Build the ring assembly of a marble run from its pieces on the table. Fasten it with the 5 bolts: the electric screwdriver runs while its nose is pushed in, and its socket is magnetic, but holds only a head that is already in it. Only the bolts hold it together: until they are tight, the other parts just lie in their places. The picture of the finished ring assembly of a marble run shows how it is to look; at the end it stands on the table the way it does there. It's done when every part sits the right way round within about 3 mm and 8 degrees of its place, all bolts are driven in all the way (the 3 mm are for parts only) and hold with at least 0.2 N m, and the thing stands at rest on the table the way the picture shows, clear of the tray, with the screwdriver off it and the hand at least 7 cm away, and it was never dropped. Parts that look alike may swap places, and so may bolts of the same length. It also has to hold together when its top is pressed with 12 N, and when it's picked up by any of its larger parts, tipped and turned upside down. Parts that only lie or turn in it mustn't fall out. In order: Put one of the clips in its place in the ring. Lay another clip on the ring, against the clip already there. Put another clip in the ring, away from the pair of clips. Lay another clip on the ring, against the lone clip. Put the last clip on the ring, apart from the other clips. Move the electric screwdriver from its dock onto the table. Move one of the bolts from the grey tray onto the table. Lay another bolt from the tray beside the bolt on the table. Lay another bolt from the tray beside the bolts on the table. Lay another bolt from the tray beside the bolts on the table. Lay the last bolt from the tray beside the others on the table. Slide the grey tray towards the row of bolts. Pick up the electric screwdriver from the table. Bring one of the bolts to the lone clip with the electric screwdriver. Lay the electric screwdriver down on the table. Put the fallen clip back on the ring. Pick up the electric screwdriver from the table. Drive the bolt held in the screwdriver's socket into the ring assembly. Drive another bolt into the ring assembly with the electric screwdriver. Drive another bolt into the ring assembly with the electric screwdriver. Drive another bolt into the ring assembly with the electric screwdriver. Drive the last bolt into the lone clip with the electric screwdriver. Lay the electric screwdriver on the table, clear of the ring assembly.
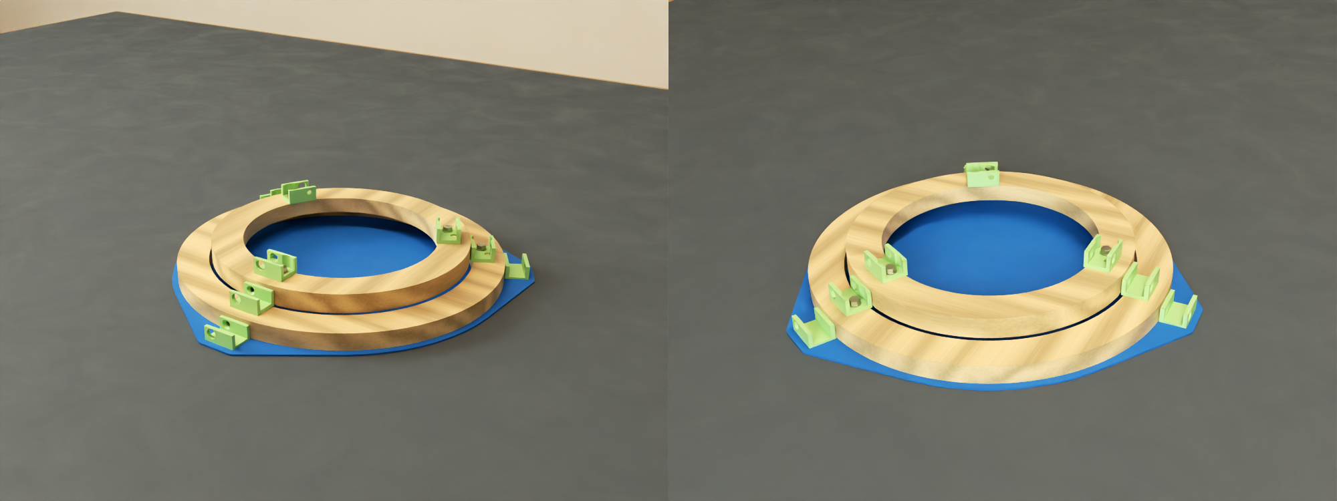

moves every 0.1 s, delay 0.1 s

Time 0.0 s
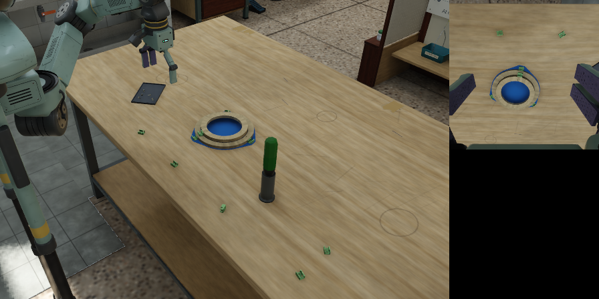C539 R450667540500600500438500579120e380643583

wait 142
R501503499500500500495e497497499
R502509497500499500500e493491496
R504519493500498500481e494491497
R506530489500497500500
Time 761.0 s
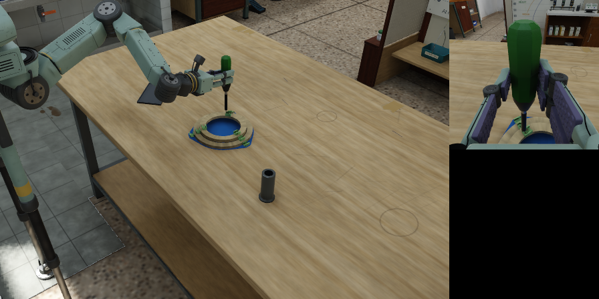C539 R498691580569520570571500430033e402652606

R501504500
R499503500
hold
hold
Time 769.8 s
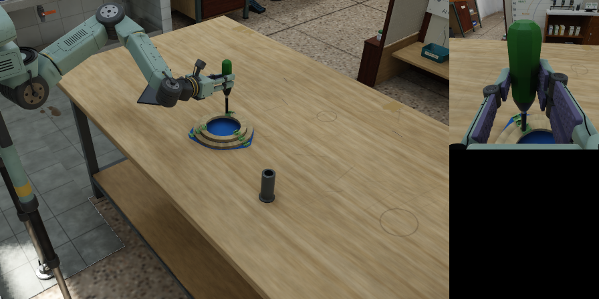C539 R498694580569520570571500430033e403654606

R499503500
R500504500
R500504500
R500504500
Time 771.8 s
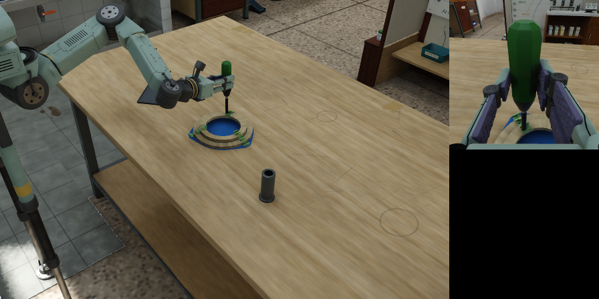C539 R498694580569520570571499430033e403655606

hold
hold
hold
R501502501
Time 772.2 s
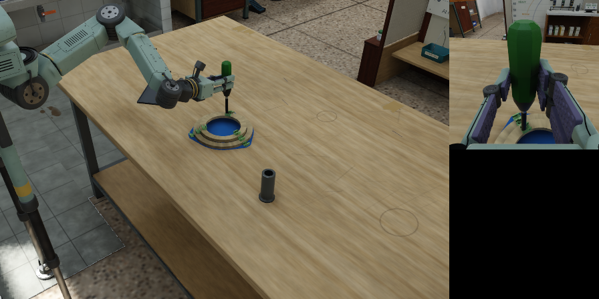C539 R498695580569520570571499430033e403655606

R501500500
R500498500
R500497500
hold
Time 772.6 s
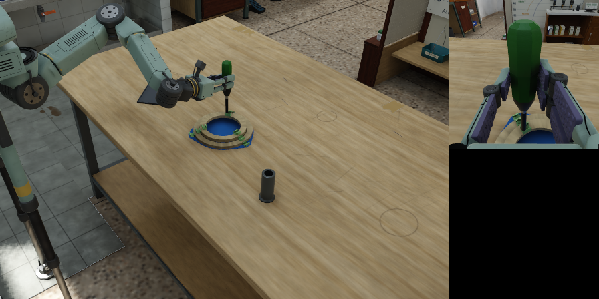C539 R498694580569520570571500430033e403654606

hold
R500497499
hold
hold
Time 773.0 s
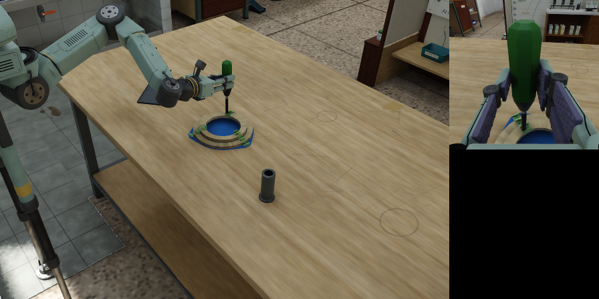C539 R498694580569521570571500430033e403654606

hold
hold
hold
hold
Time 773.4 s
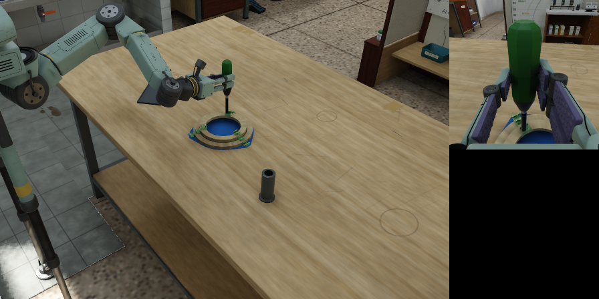C539 R498694580569520570571500430033e403654606

hold
hold
hold
hold
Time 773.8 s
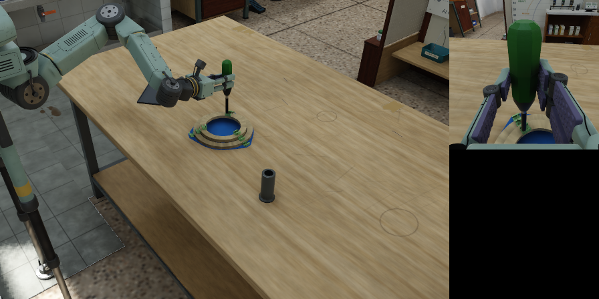C539 R498694580569520570571500430033e403654606

hold
hold
hold
hold
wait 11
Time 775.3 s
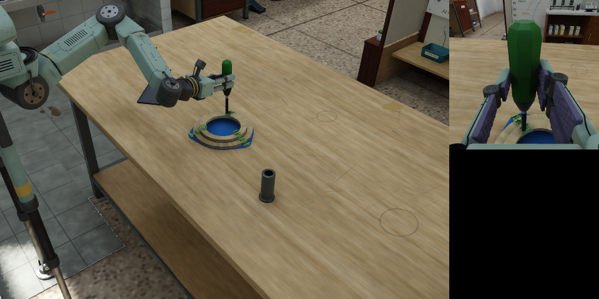C539 R498694580569520570571500430033e403654606

hold
hold
hold
hold
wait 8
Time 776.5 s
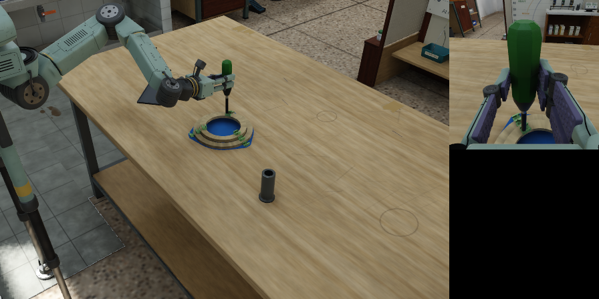C539 R498694580569520570571500430033e403654606

hold
hold
hold
hold
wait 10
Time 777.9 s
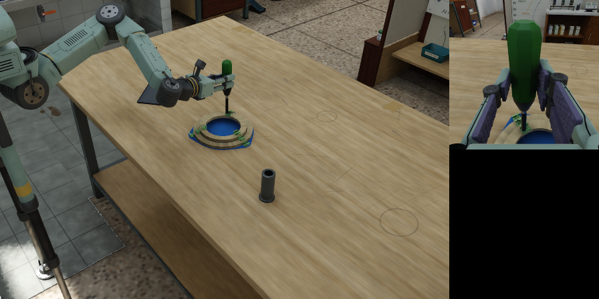C539 R498694580569520570571500430033e403654606

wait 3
R500500500
R500501500
R500502500
R500503500
R500504501
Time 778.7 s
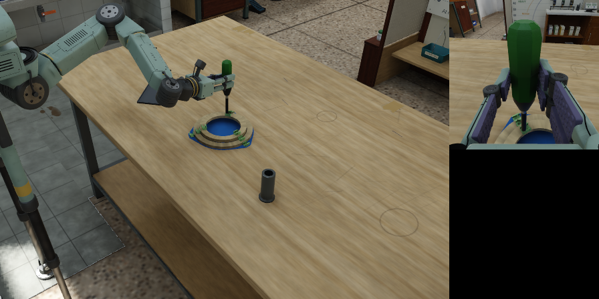C539 R498694580569520570571500430033e403654606

R500505501
R500505501
R500505501
hold
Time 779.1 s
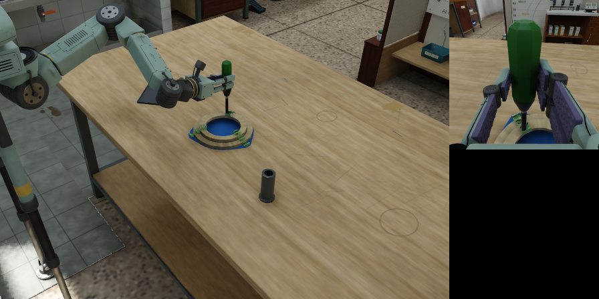C539 R498694580569520570571499430033e404655606

R501505501
hold
hold
R500504500
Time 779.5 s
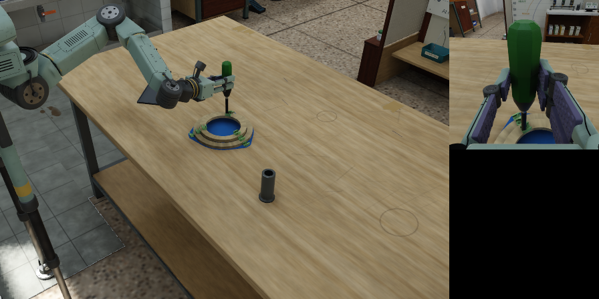C539 R498695580569520570571500430033e404655606

hold
hold
R501504500
hold
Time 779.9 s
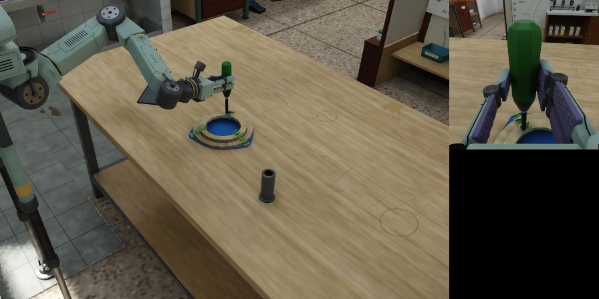C539 R498695580569520570571500430033e404655606

R501504501
R500505501
hold
hold
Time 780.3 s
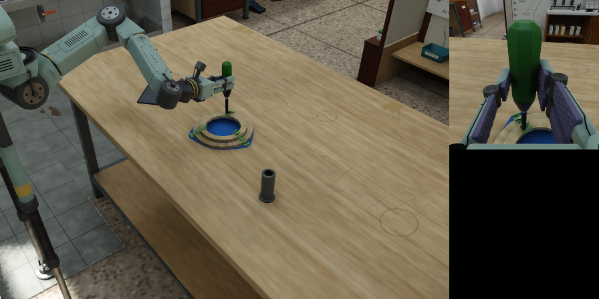C539 R498695580568520570572499430033e404655606

hold
hold
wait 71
R501502501
R501498501
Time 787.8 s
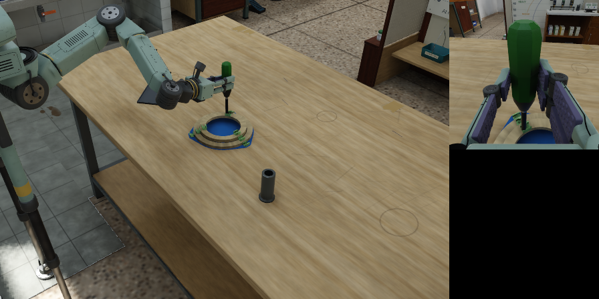C539 R498695580569520570571499430033e404655606

R504497500500500503500
R508499498502500506500
R513500496503500511500
R517501494504501514500
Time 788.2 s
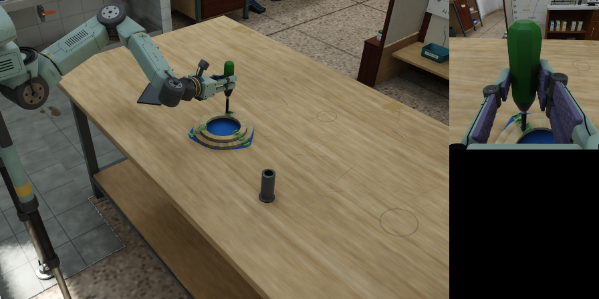C539 R501694579567524570571507430033e405654603

R520502494504501516500
R520504493505501516500
R519504494504500515500
R516504495504501513500
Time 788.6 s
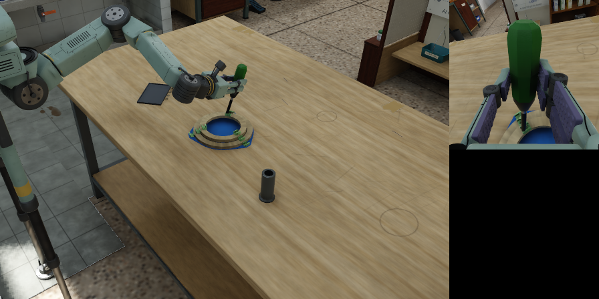C539 R509696577560534573567528431033e411653596

R512503497502501509500
R507502498501501505500
R503498499
R500494500
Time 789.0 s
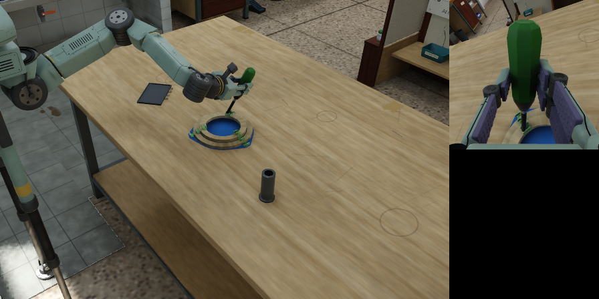C539 R512697576557538573564536431033e414653593

R500490500
R499489500
R500491499
hold
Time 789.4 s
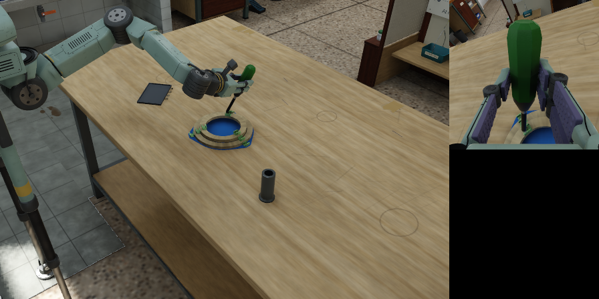C539 R512693576557538572564535431033e413652593

R500498500
hold
hold
hold
hold
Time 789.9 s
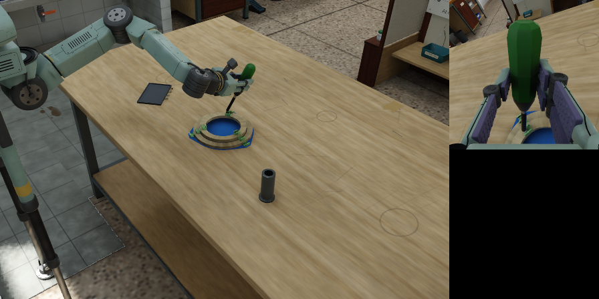C539 R512693576557538573564535431033e413652593

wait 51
R499499501500499500500
R498498505497499501500
R497496511492498501500
R496494520486496501500
R496493525482495500500
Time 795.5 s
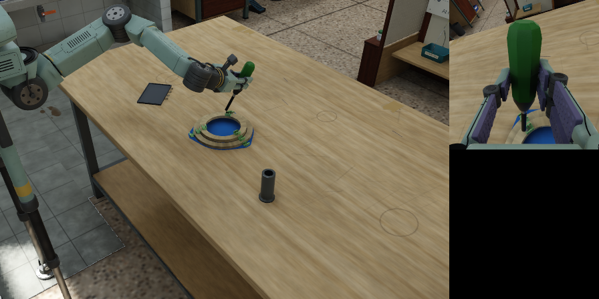C539 R511692580554546570566528430033e410652596

R496493528478494498500
R496496523477493498500
R494501513477493501500
R494507499479495505500
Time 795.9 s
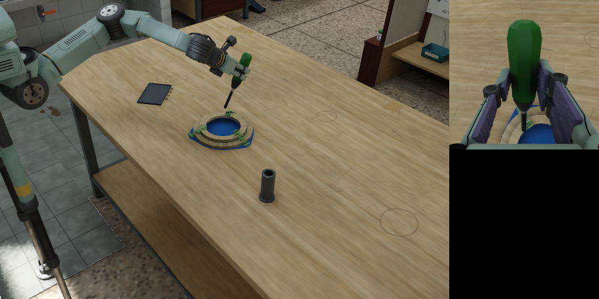C539 R509691589548567556572505431033e404654605

R493513487480497511500
R493518480480498516500
R494522476480498517500
R494525476481499517500
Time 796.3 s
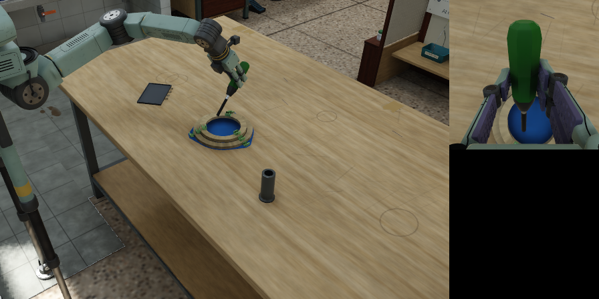C539 R507698583531588535575500434033e409659602

R494528476480499517500
R494528476481499517500
R495527478482499516500
R496524481485499513500
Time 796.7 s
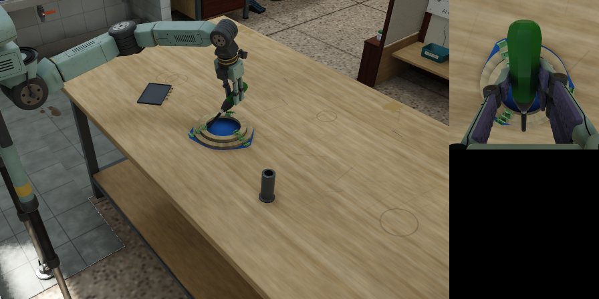C539 R504710573508599510576500434033e416667596

R496519487489499509500
R497512492493499506500
R499505496
hold
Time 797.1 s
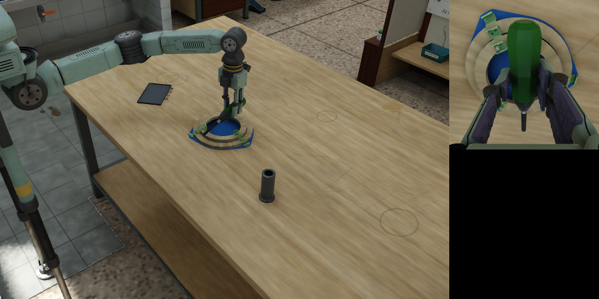C539 R503716569498600498576500435033e419672593

hold
hold
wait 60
R499498501500501500500
R497496504500503500500
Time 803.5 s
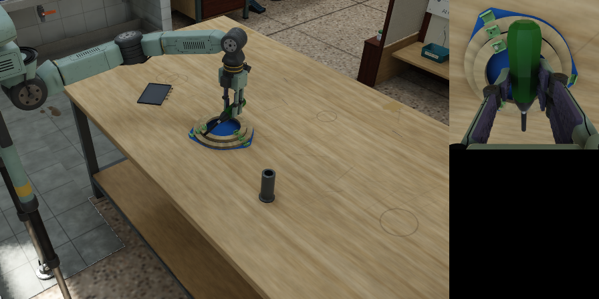C539 R503716569498600498576501435033e419672593

R493494510501507500500
R488493520503514500500
R483494531504522500500
R479498541506529499500
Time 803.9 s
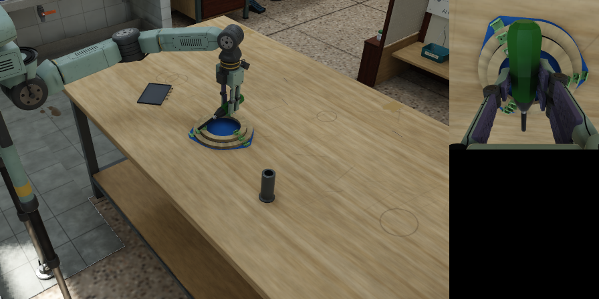C539 R499715576499600503562503422033e414670599

R477502545506532498500
R477506547507534498500
R478508546506533497500
R476507545506532497500
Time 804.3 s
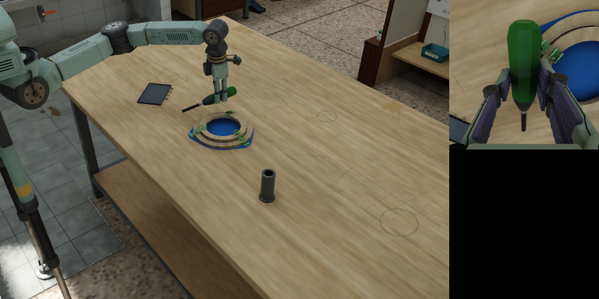C539 R489717597507599512515510402033e400671613

R477505539504528497500
R481506530503522497500
R487507520502514498500
R492505509501507499500
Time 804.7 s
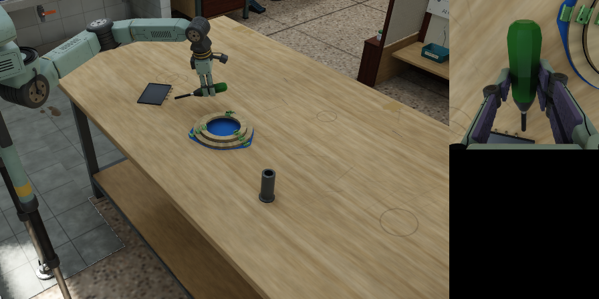C539 R482720608515598513489514402033e386674623

R496502503
hold
hold
R500499500
hold
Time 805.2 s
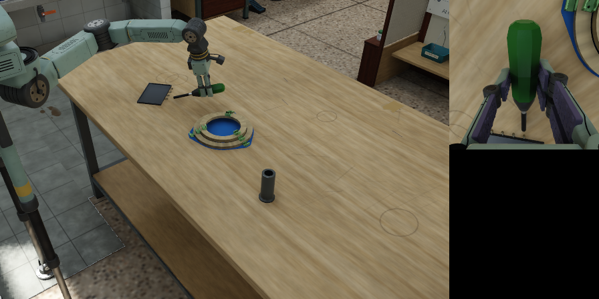C539 R481721609515598513487515402033e385674624

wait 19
R498499500
R496500501
R493501501
R490502501
R489502501
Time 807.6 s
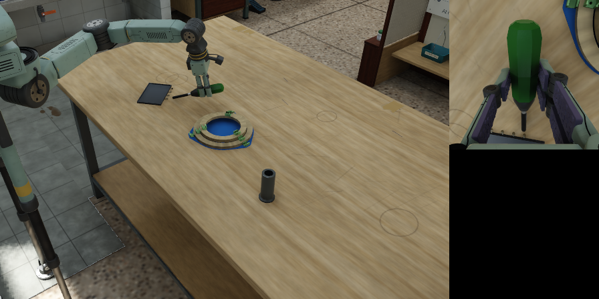C539 R479722609515598513487515402033e383675625

R490502502
R493501501
R496501501
R497500500
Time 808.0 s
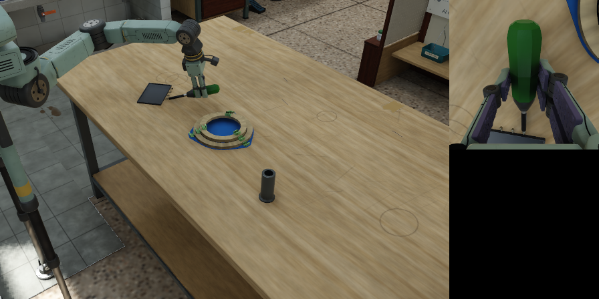C539 R476723610515598513487515402033e380675626

R499500500
hold
hold
hold
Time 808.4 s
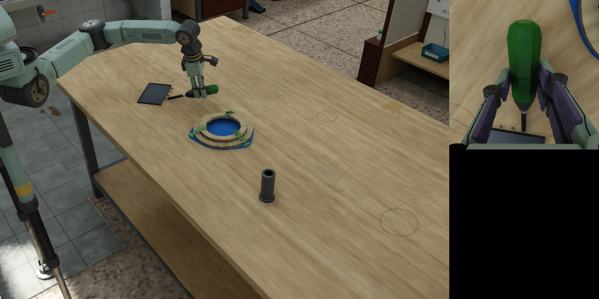C539 R475723610514598513487515402033e380675626

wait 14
R499499499
R498499499
R497499499
R497499500
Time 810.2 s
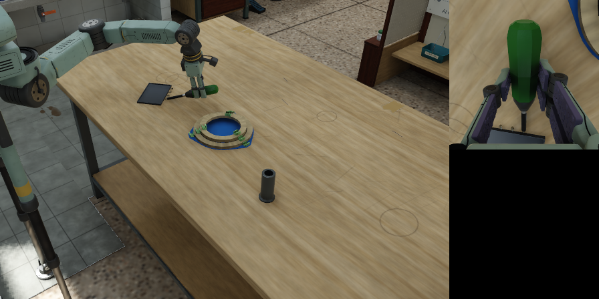C539 R475723610515598513487515402033e379675627

hold
hold
hold
R499499500
hold
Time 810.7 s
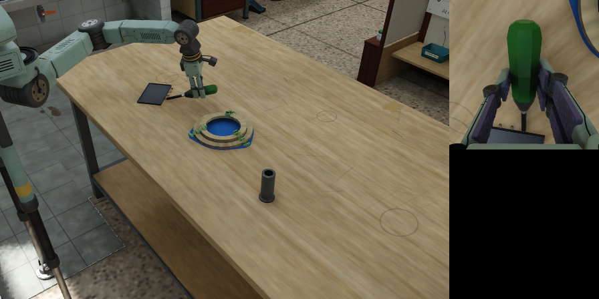C539 R474723610515598513487515402033e379675627

hold
R500499500
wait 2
R501499500
R503498500
R505498499
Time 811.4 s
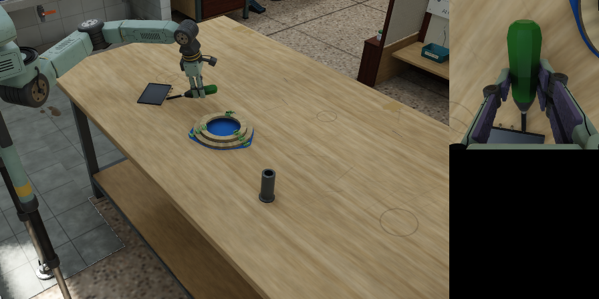C539 R474723610514598513487514402033e379675627

R507497498
R509496497
R511495497
R510496498
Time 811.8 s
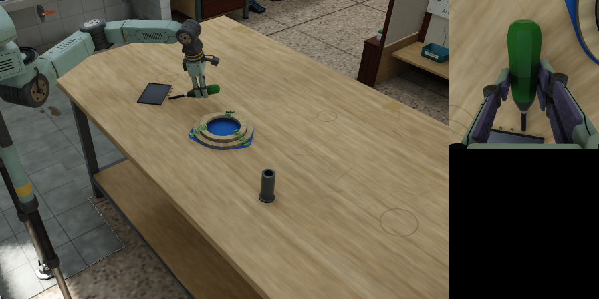C539 R477722609515598512487514402033e382675625

R508497499
hold
hold
hold
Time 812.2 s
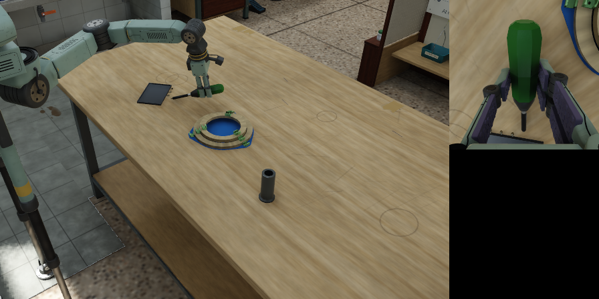C539 R480722609515598513487514402033e384674624

hold
hold
hold
hold
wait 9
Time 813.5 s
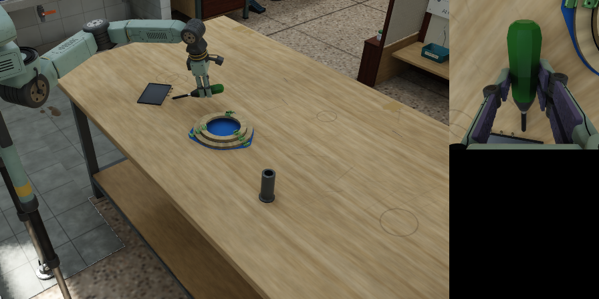C539 R480722609515598513487515402033e384674624

hold
hold
hold
hold
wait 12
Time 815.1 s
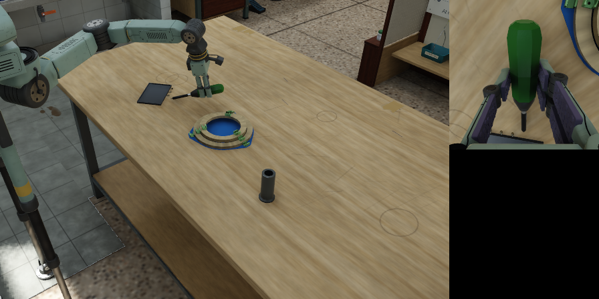C539 R480722609515598513487515402033e384674624

hold
hold
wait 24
R500497500
R500494499
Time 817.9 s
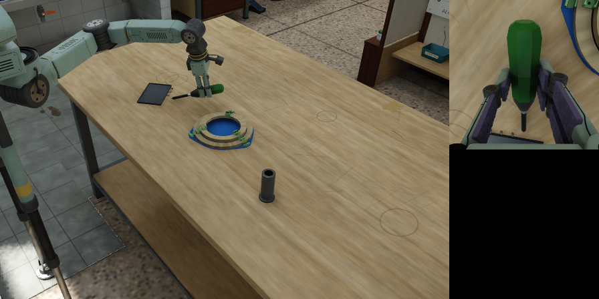C539 R480721609515598513487515402033e384674624

R501488498500498497500
R503482495499495494500
R505477493497492489500
R507474491497488485500e487502506
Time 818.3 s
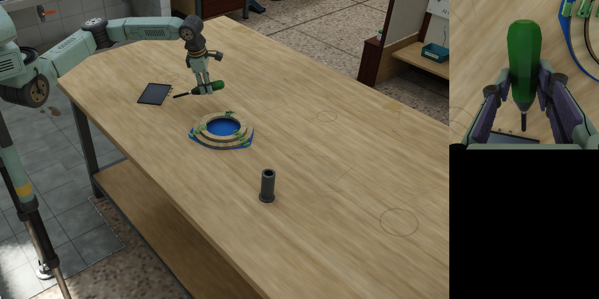C539 R481715607522597512494514401033e382672625

R507474489497486482500
R508474486498486481500
R509474486499485480500
R509476487500485480500
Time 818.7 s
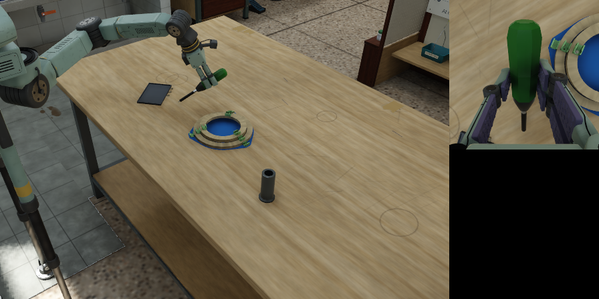C539 R485705602544588516518509402033e377673627

R509476489502486480500
R509476489503486480500
R509476487504486480500
R507478486505486481500
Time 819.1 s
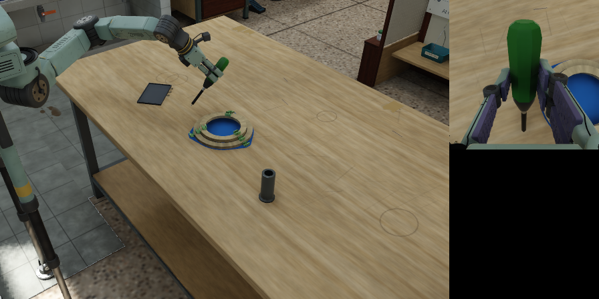C539 R489696598563572530539504408033e376672628

R507480486507486481500
R507483488509486482500
R508487488510486483500
R508491488510486483500
